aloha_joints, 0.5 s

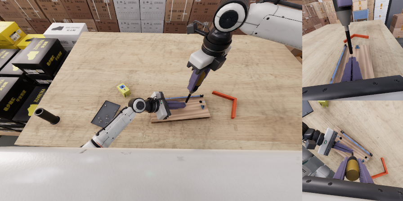R joints 88 42 -87 105 89 -92 28, 447 -173 210, 0 0 -100, 58 -81 0, 34. L joints 14 4 -40 84 60 -44 124, 443 -160 47, 25 -86 -44, -96 -28 0, 2. Torso joints 400. Base. Camera 138 1 594, 52 1 -86, 1 -100 0
[0.246, 0.064, -0.691, 1.460, 1.044, -0.767, 2.172, 0.01, 1.540, 0.728, -1.519, 1.840, 1.551, -1.604, 0.491, 0.26, 0.400, 0.000, 0.000, 0.000]

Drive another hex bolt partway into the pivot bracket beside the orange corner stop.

[0.245, 0.064, -0.691, 1.461, 1.044, -0.767, 2.172, 0.02, 1.530, 0.724, -1.507, 1.838, 1.544, -1.614, 0.828, 0.19, 0.400, 0.000, 0.000, 0.000]
